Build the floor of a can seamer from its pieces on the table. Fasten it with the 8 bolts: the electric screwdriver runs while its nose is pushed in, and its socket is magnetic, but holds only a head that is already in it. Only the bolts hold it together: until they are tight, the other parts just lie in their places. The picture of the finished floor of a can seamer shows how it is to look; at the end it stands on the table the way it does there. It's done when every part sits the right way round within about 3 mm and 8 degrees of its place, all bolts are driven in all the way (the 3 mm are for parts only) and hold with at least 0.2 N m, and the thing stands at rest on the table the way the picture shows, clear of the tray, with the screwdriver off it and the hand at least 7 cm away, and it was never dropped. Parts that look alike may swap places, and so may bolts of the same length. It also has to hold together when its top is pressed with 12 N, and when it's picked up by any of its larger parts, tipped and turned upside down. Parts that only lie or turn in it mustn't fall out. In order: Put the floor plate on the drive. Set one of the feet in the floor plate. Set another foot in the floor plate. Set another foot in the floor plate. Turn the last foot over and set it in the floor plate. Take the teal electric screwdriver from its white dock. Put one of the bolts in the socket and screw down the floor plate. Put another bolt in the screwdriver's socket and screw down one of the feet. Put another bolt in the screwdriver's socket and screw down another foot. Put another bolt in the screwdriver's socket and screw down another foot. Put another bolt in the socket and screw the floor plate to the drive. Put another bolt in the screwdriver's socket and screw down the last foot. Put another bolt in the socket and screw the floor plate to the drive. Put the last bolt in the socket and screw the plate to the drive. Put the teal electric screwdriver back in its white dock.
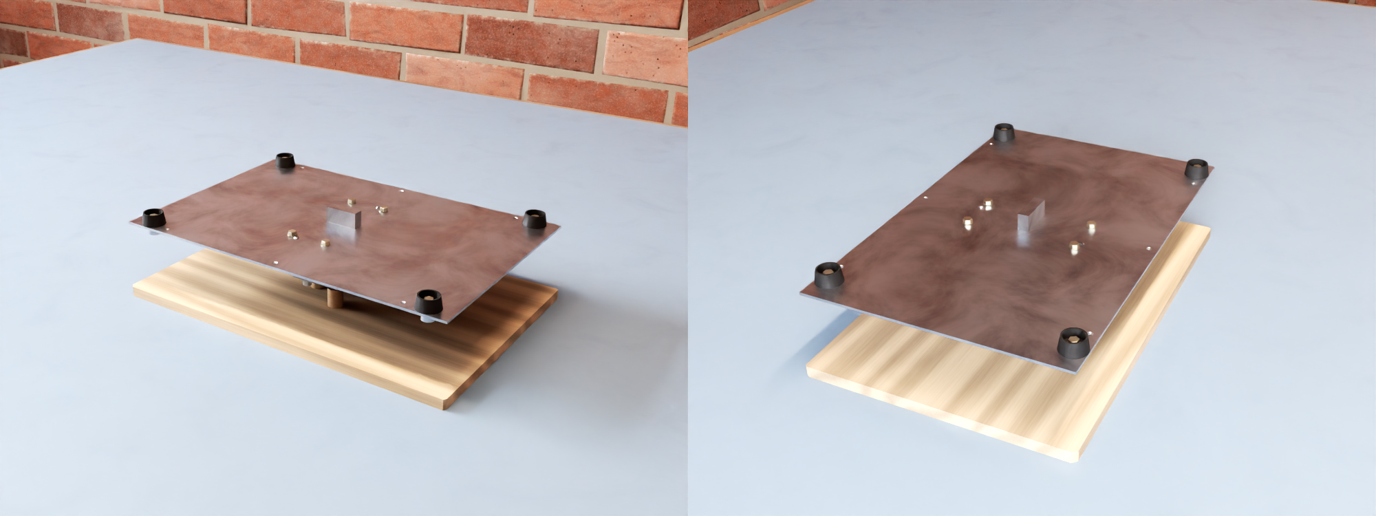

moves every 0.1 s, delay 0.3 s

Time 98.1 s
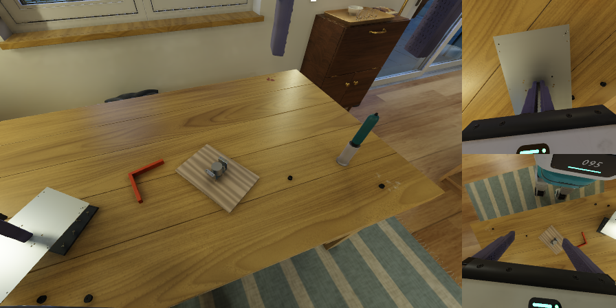C550 R526525300500600499400500504128e588492274 L363637290499600500593501463007e359537222

L544496521500518500500
L544496521501518499500
L543496522501519499500
L542496521500519500500e509511535
L543497521500518500500
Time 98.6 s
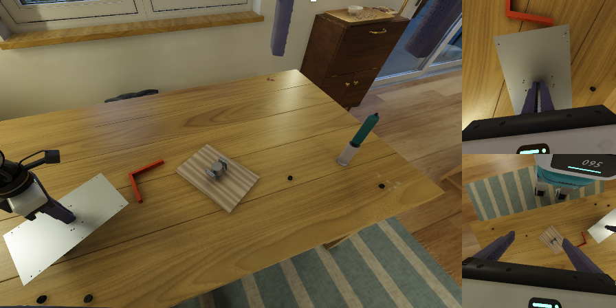C550 R526525300500600499400500504128e588492274 L386637301499600500574500433007e360544236

L542496522501518499500
L541496521501519499500
L541495521501519500500
L542495521500518500500
L543495522500518500500e525505537
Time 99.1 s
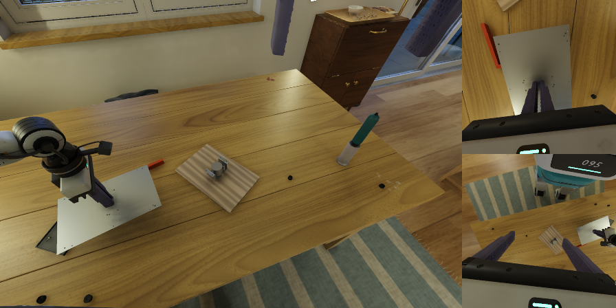C550 R526525300500600499400500504128e588492274 L409636313500600500546500411007e365550255

L543496522501519499500
L543497521501519499500
L543498521501518500500
L543496522501518500500
L543494521501519500500
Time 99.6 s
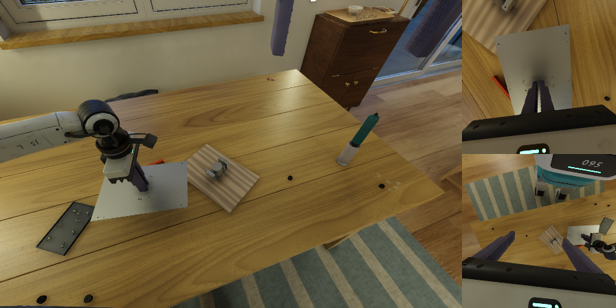C550 R526525300500600499400500504128e588492274 L432634325500600500511500401007e378555275

L543494521501519500500
L543495521501518500500
L543496521501518499500
L543496522501519499500
L542497522501518500500
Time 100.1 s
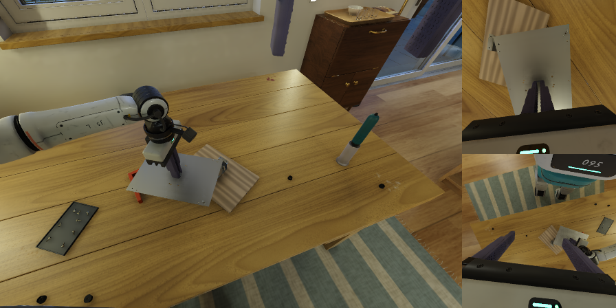C550 R526525300500600499400500504128e588492274 L456634337500600500475500403007e397557291

L540498521501517500500
L531503515501513500500
L520506509501508500500
L509505504501504500500
hold
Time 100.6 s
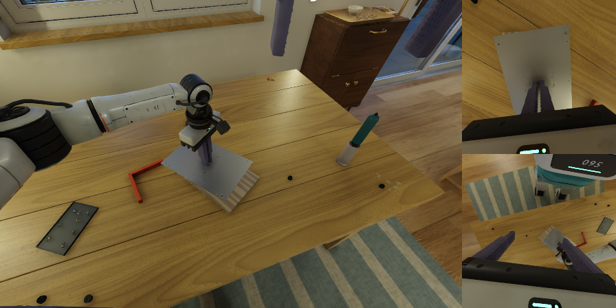C550 R526525300500600499400500504128e588492274 L480633349500600500441500419007e425557301

hold
hold
L500498500
hold
hold
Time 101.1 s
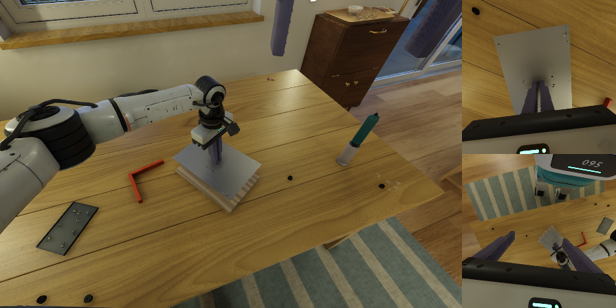C550 R526525300500600499400500504128e588492274 L484636351500600501437501423007e428558301

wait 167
L500500499
L499505496
L498507495499500500500
L499505497
L500503499500500500500
L500502500
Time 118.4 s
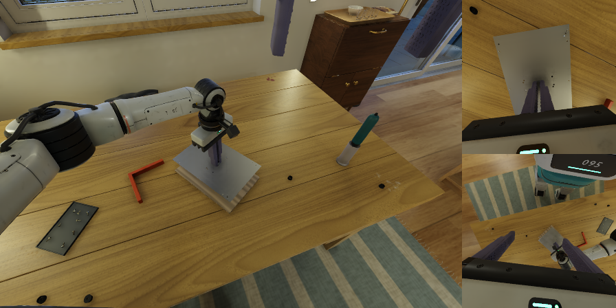C550 R526525300500600499400500504128e588492274 L484638350500600501437501423007e428559301

L499501500
L499502500
L500501500
L499501500500499500500
L499501500500498500500
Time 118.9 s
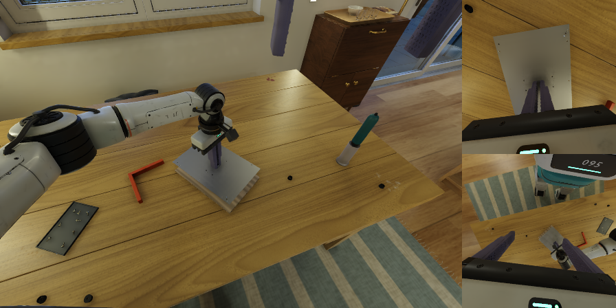C550 R526525300500600499400500504128e588492274 L483640350500600500437500423007e428560301

L499501500500497500500
L500501499500498500500
L500501500500500500500
L500501500500501500500
L500501501500503500500
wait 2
L499501501500500500500
L500500501500499500500
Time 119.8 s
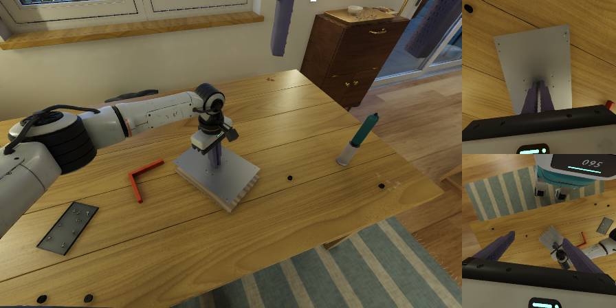C550 R526525300500600499400500504128e588492274 L483640350500600500436500423007e428560301

hold
L500500500500499500500
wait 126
L500502500500500500529
hold
hold
hold
hold
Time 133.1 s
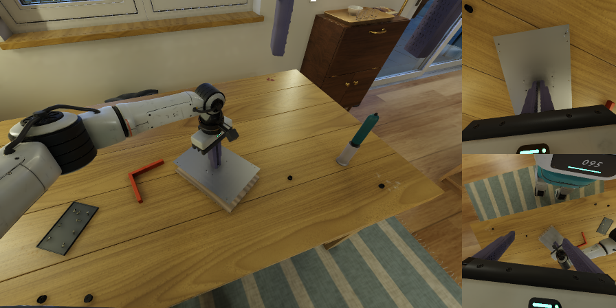C550 R526525300500600499400500504128e588492274 L483640350500600500437500423007e428560301

hold
hold
hold
R501505502500501500460 L499501499
R503514505500503500460e506501496 L499498499
R506527511500505500460e510499491 L499495500
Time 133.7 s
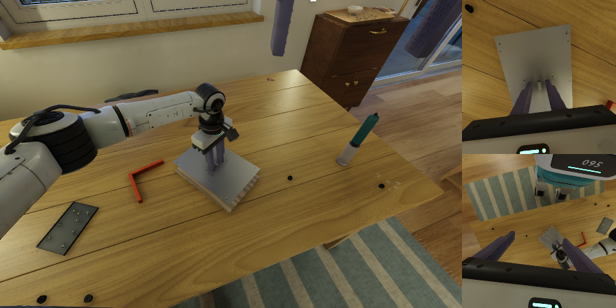C550 R526525300500600499400500504128e588492274 L484640350500600500437500423036e428560301

R509537516500507500500e514503493 L500490501
R510543518500508500460 L500483501
R511545519500509500460 L500476500
R511546520501510500460e513518506 L494476494500500500496
R511546521501509501465 L483485482500499500500
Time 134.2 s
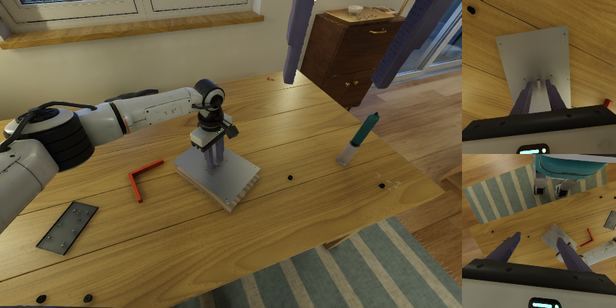C550 R529538305500600499401500512088e592493272 L483636350500600500437500423036e427559301

R510546520500509501500 L471495474
R509547519500509500500e507518507 L465502469
R510547518501509500500 L463506467499499500500
R511547517501509500500 L462506466499498500500
R512547517500509500500 L463506466e459498478
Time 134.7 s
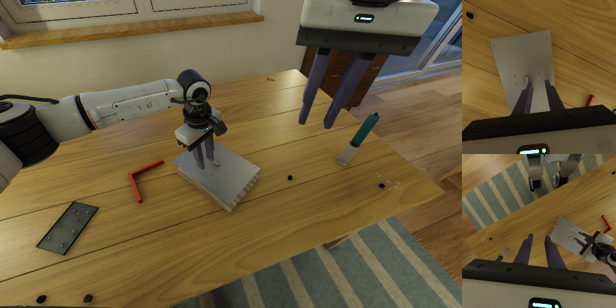C550 R535564316499600499404500530031e598503276 L474628342500600501437501422032e415555300

R512546519500509500500 L464507466499499500500
R511546520501509500500e500518508 L464507466499499500500
R509546519501509500500 L463506466
R508546518501509500500 L463506465498499501500
R509547518501510500500 L463506465499498501500
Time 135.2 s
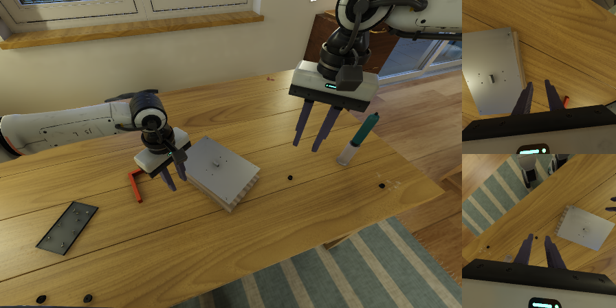C550 R542592327500600499412500547031e600516281 L452632322501600501439502421032e387555284

R510548519501510500500 L463505467499498500500
R509548519501509500500e492522510 L462505467
R509548519500509500500 L461505467499499500500
R510547519501509500500 L461504466
R509546517501508500500 L462503467499499500500
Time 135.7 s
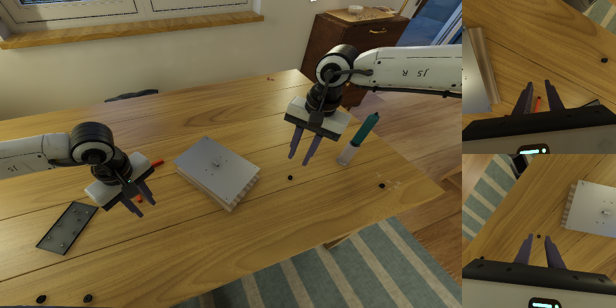C550 R546616336499600499421500561031e599526286 L434634305500600501441501419032e373553269

R508543514501507500500 L463504468
R506537511501505500500 L463505468500498501500
R503529506501503500500 L464506467
R501519503 L464506466
R501508501 L465505465499499500500
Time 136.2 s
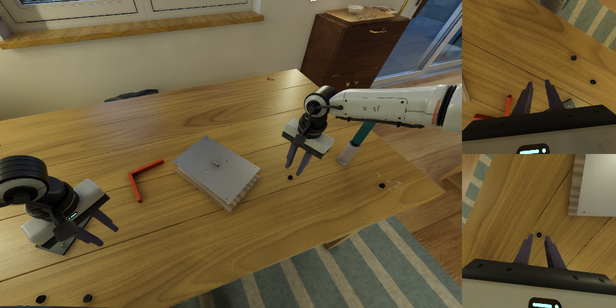C550 R551640345500600499431501572031e593540291 L413636287501600500443500418032e361546242

R500501500 L464504466
L463505466499498500500e508480457
L463508468
L465511471
L473515477
